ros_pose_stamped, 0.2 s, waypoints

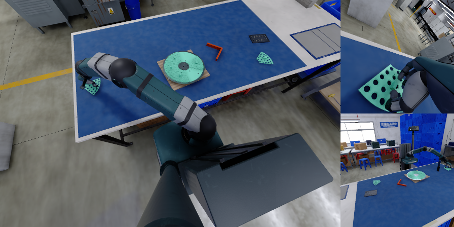R 613 514 11, 4 -5 -100, 68 74 -1, 19, tips 17 23 106, 17 70 108, 6 43 74. Base. Camera -7 155 676, 34 -12 -93, -33 -95 0
pose: {position: {x: 0.6133, y: 0.5143, z: 0.0111}, orientation: {x: 0.364, y: 0.931, z: -0.016, w: 0.030}}
gripper: {position: 0.0185}
thumb: {thumb_x: 0.0169, thumb_y: 0.0233, thumb_z: 0.1062}
index: {index_x: 0.0169, index_y: 0.0704, index_z: 0.1077}
middle: {middle_x: 0.0065, middle_y: 0.0434, middle_z: 0.0740}
base: {forward: 0.0000, left: 0.0000, turn_left: 0.000}

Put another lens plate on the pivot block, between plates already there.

pose: {position: {x: 0.6134, y: 0.5145, z: 0.0029}, orientation: {x: 0.364, y: 0.931, z: -0.015, w: 0.030}}
gripper: {position: 0.0186}
thumb: {thumb_x: 0.0168, thumb_y: 0.0232, thumb_z: 0.1062}
index: {index_x: 0.0170, index_y: 0.0704, index_z: 0.1077}
middle: {middle_x: 0.0065, middle_y: 0.0434, middle_z: 0.0741}
base: {forward: -0.0001, left: 0.0000, turn_left: -0.001}
